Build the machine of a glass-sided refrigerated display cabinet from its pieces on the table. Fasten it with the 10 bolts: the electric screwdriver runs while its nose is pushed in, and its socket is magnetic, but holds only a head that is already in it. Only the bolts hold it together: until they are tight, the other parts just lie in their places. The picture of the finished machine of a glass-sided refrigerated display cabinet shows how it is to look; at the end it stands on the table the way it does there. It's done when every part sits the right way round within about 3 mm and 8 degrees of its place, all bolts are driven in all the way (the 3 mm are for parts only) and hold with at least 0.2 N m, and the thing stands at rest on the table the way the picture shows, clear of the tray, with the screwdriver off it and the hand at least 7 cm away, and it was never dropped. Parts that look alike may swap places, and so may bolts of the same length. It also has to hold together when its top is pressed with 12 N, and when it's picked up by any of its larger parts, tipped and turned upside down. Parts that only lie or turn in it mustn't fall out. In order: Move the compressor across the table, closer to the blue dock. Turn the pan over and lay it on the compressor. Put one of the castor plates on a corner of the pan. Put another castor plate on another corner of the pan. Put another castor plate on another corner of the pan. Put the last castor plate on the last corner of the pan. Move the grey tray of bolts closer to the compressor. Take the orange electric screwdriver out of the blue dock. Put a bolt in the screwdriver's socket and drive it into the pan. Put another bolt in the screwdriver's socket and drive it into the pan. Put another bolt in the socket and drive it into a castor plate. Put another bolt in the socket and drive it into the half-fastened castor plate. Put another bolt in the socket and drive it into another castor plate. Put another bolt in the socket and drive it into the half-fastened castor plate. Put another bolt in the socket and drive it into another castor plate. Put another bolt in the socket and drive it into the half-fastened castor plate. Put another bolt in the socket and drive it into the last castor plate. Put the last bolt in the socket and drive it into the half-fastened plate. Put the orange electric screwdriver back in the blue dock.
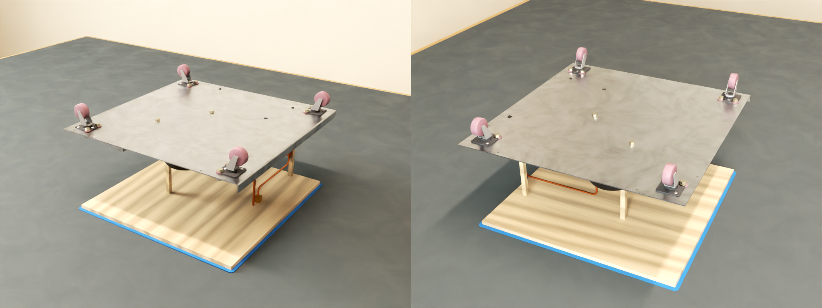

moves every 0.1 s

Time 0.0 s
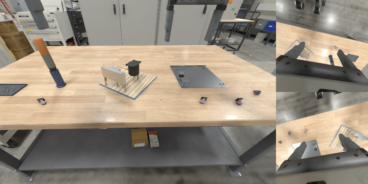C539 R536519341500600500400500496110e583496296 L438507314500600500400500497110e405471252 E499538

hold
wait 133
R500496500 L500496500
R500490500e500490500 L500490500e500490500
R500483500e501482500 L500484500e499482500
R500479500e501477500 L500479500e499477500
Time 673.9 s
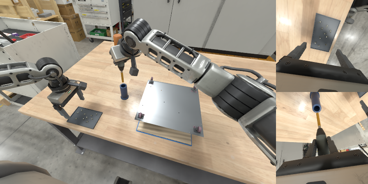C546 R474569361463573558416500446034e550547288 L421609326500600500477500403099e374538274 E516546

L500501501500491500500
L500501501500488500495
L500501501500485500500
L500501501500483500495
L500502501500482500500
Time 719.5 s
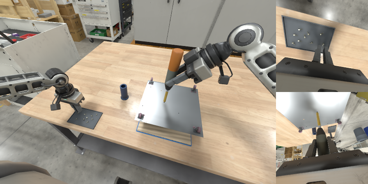C546 R527563332434573516476500403034e600554270 L421619338500600500404500528009e381540283 E516546

R501502500
R500499500
hold
hold
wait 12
R500500499
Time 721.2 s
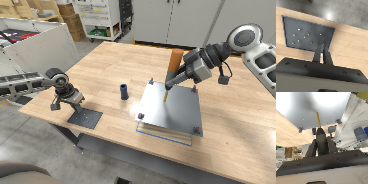C546 R527563332434574516476500403034e600554270 L421619338500600500404500528009e381540283 E516546

hold
R500500500
R500500500
hold
R500500499
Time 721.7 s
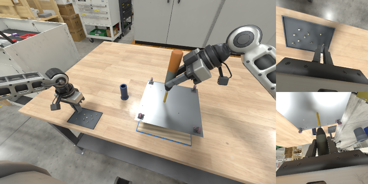C546 R527564332434574516476500403034e600554270 L421619338500600500404500528009e381540283 E516546

R501500499
R501500499
R501500500
hold
R501500501
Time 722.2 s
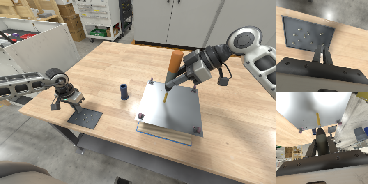C546 R527564332434573516476500403034e601555269 L421619338500600500404500528009e381540283 E516546

hold
R500500501
hold
R500500500
hold
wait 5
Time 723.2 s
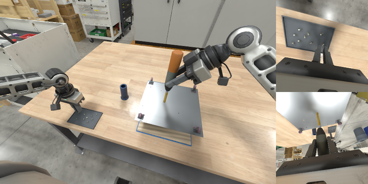C546 R527564332434573516476499403034e600555270 L421619338500600500404500528009e381540283 E516546

Re491512501
hold
hold
hold
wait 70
L500500500500501500500
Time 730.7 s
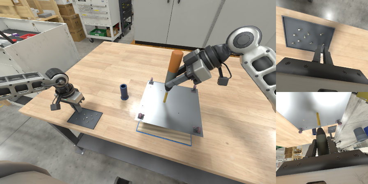C546 R527564332434573516476499403034e598558270 L421619338500600500404500528009e381540283 E516546

L500501500500503500500
L500501500500503500500
L500501500500502500500
L500501500500502500500
L500501500500503500500
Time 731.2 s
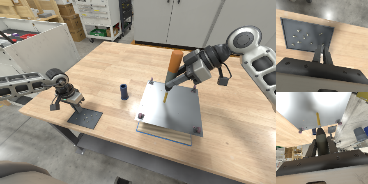C546 R527564332434573516476499403034e598558270 L421619338500600500406500533009e381541283 E516546

L500501500500503500500
L500501500500503500500
hold
L500501501500502500500
L500502501500503500500
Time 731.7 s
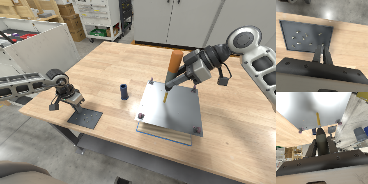C546 R527564332434573516476499403034e598558270 L421620338500600500407500538009e381541283 E516546

L500502500
L500503500
L500504500
L500504500
L500504500
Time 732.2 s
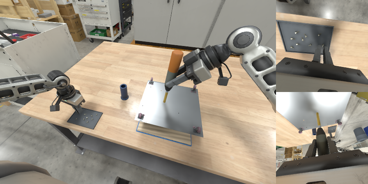C546 R527564332434573516476499403034e598558270 L421622338500600500408500539009e381542283 E516546

L500504500
L500504500
R500499500 L500500500
hold
hold
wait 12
